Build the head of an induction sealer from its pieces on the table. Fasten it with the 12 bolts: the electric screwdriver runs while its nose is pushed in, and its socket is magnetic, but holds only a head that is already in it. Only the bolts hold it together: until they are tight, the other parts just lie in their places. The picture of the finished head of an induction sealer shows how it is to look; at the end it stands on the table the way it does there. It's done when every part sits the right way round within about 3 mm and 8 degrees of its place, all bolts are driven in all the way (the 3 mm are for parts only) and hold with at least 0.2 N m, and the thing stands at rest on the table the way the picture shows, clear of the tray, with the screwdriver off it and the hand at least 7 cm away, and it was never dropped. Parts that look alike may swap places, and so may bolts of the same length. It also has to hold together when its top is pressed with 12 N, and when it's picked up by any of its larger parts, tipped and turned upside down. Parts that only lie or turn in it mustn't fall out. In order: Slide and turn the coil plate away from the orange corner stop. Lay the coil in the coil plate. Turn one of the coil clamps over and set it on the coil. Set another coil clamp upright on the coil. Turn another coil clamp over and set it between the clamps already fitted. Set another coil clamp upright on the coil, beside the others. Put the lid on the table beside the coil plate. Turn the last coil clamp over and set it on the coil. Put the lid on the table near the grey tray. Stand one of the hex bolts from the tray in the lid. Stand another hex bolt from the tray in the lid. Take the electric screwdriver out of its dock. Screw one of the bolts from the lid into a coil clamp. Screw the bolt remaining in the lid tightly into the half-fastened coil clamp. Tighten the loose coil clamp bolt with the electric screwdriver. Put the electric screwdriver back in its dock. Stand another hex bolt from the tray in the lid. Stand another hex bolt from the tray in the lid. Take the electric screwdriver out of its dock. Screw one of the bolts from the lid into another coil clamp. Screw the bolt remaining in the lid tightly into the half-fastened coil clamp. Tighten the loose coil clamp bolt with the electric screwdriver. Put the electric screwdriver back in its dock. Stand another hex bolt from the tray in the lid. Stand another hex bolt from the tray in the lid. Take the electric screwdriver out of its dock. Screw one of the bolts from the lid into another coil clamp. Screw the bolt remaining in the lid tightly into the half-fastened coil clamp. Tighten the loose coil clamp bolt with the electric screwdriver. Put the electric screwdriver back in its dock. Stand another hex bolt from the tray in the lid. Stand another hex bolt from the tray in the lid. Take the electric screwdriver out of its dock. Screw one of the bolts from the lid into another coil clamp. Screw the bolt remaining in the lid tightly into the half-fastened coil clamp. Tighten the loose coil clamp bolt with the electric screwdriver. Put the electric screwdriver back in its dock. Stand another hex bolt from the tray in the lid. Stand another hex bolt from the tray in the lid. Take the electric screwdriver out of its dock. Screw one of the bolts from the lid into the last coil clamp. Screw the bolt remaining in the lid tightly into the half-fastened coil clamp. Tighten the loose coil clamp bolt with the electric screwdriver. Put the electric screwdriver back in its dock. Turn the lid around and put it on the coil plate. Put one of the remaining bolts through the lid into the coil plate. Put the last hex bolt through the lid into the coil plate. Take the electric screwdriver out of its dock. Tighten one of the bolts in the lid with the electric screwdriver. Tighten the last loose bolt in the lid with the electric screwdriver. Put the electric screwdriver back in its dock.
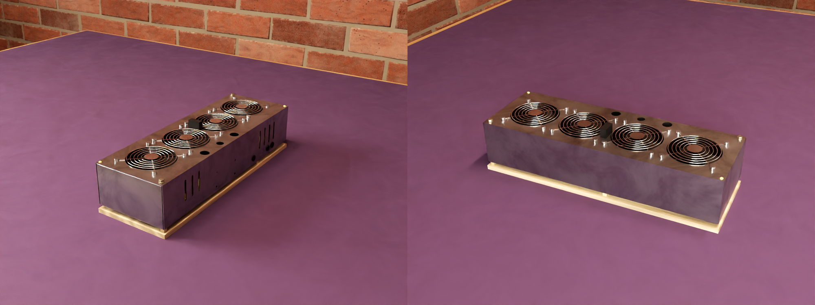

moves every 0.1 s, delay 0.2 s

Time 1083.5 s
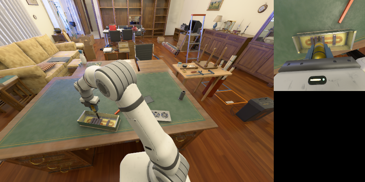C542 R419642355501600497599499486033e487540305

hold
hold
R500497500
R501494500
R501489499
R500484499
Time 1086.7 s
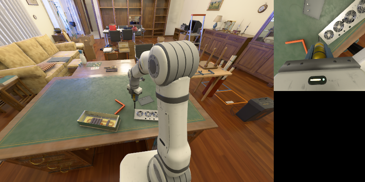C542 R495636379499600497577499436033e523527304

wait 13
R501501501
R502503502
R502506504
R503509504
R504509504
R503507502
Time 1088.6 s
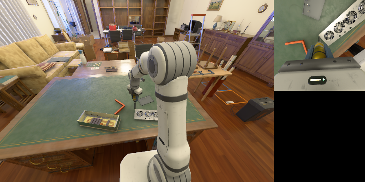C542 R496639381499600497577499437033e522528306

R501503501
R500501500
hold
hold
hold
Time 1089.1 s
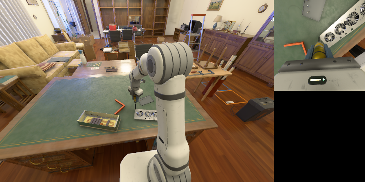C542 R496641381499600497577499436033e522529308

hold
R500500500
R500503500
R500505500
R500505500
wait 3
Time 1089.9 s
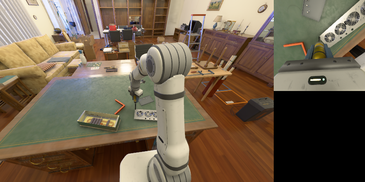C542 R496643382499600497577499436033e522529309

hold
hold
R500503500
hold
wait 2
R501503500
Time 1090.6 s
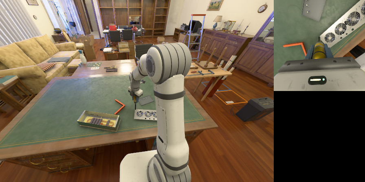C542 R496643382499600497577499437033e522529309

hold
hold
R500503499
hold
hold
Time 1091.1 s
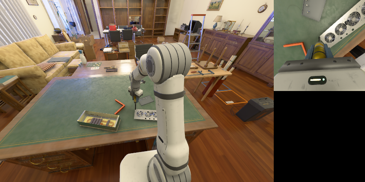C542 R496643382498600497577499437033e522529309

hold
hold
hold
hold
hold
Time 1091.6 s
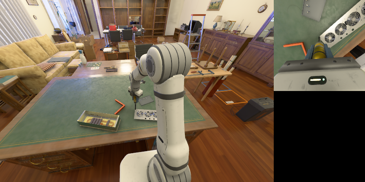C542 R496643382499600497577499437033e522529309

hold
R500502500
R500501499
R501499499
R501496499
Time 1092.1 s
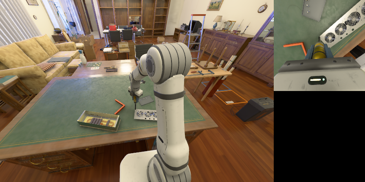C542 R496643382499600497577499437033e522529309

R500493499
R500488499
R499487498
R497488496
R496491496
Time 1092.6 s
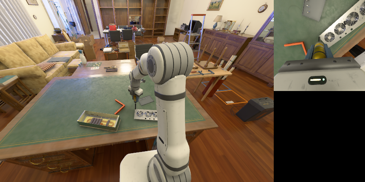C542 R496640381499600497577499436033e522528307

R497494497
R499496498
hold
hold
hold
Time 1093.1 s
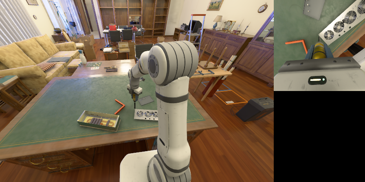C542 R495636380499600497577499436033e523527304

hold
hold
hold
hold
R500499500
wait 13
R498498499
R494495497500499500500
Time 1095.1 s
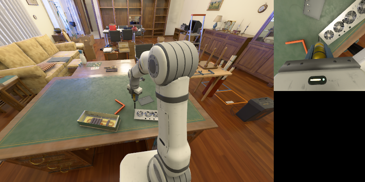C542 R495636380499600497577499436033e523527304

R486492494500497500500
R477488490500495500500
R469486486500494500500
R462483481500492500500
R457484479500491500500
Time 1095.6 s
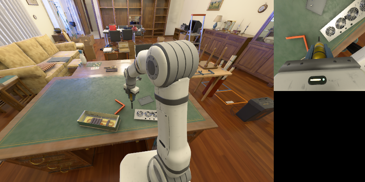C542 R487633376499600497581499441033e521527302

R455487478500491501500
R454490479500491501500
R454490479500491500500
R453492478500491500500
R454494478500491501500
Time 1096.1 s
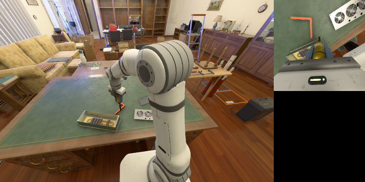C542 R463626364500600497589499455033e515526296

R455495479500490501500
R455496479500490500500
R454499478500491500500
R454502478500491501500
R457503480499491501500
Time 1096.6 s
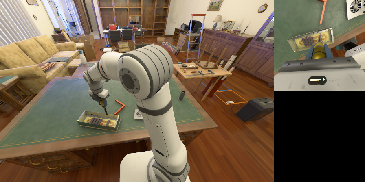C542 R438623351501600497596499472033e506528294

R462504483499492500500
R471505486500494500500
R480504490500496501500
R489501494500498501500
R496500498
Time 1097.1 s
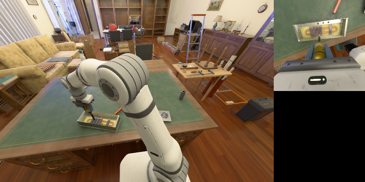C542 R418626341501600497599499486033e493533295

hold
hold
hold
hold
hold
hold
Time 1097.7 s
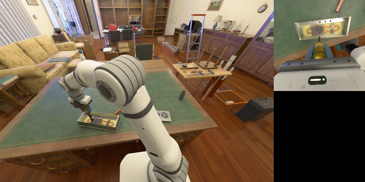C542 R417626341500600497599499486033e492533294

hold
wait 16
R500502500
R500507500
R500515500
R500523500
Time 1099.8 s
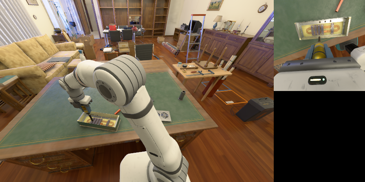C542 R416627341500600497599499486033e492534295

R500525500
R501522500
R501515499
R500508500
R499502500
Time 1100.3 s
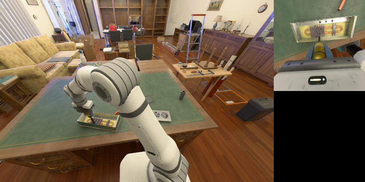C542 R417639341500600497599499486033e488536297

hold
hold
hold
R501499500
hold
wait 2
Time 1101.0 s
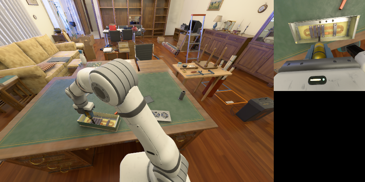C542 R416640341500600497599499486033e488537297

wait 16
R500500500
R501501499
R501501499
R501501500
R500501500
R500501500
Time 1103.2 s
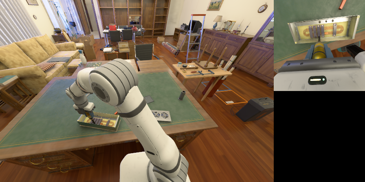C542 R417641341500600497599499486033e488537297

R500499500
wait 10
R500499499
R500497499
hold
R499497500
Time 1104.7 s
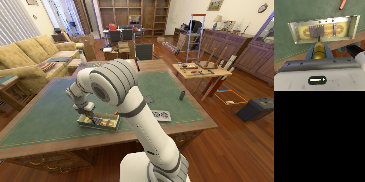C542 R417641341500600497599499486033e488537297

R499499500
R500501500
R501502500
R501502500
R500501499
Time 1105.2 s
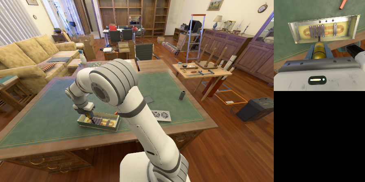C542 R416641340500600497599499486033e487537297

R500501499
hold
R500501500
hold
R500501500
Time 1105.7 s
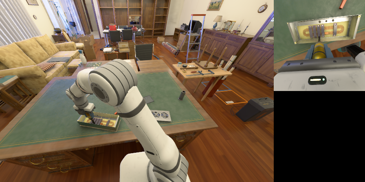C542 R417642340500600497599499486033e487537297

R500499500
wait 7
R501502501
R501505501
R501507501
hold
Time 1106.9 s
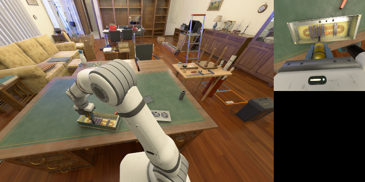C542 R416643341500600497599499486033e487537298

R500503500
hold
hold
hold
R500504500
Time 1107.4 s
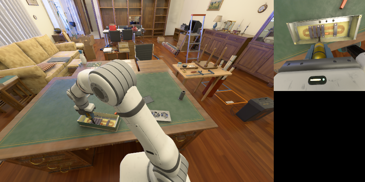C542 R416643341500600497599499486033e486538298

hold
R501503500
R501503500
R501504500
R500504501
